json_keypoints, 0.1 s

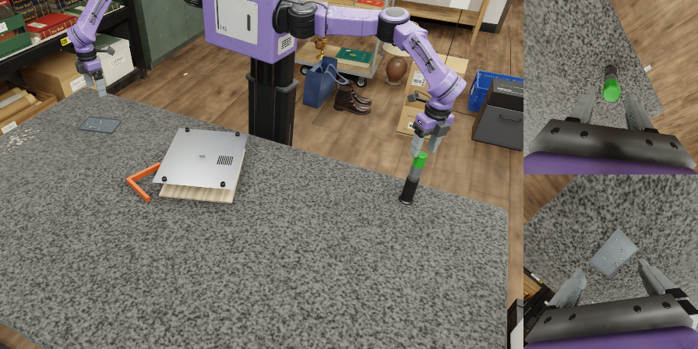R 510 -393 158, 0 0 -100, 18 98 0, 94. L 197 767 210, -2 -2 -100, -84 55 0, 52. Base. Camera 1252 941 919, -62 -45 -65, -60 80 1
{"right": {"points": [509.5, -392.3, 277.8, 499.3, -448.9, 158.0, 520.1, -336.8, 157.5]}, "left": {"points": [198.4, 769.4, 330.4, 166.2, 787.0, 210.5, 226.8, 747.5, 210.3]}, "base": [0.0, 0.0, 0.000]}

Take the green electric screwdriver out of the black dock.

{"right": {"points": [509.8, -392.0, 277.7, 499.5, -448.6, 158.0, 520.4, -336.6, 157.5]}, "left": {"points": [194.9, 767.7, 281.0, 162.4, 784.4, 161.2, 223.9, 746.4, 161.0]}, "base": [-0.1, 0.0, 0.000]}
